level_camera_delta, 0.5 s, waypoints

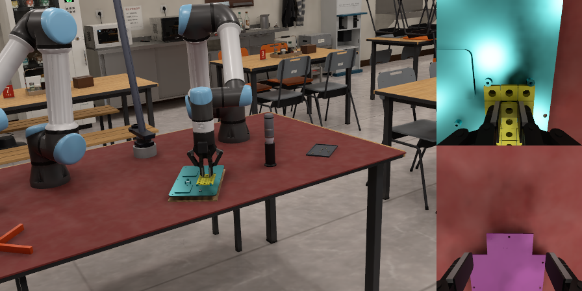R -819 605 1474, 1 99 12, 94 3 -34, 81. L -82 616 1676, 0 100 0, 99 0 -11, 19. Camera 1427, -2 30 95, 100 6 0

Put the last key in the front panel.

R500500500 L500500500500500500515
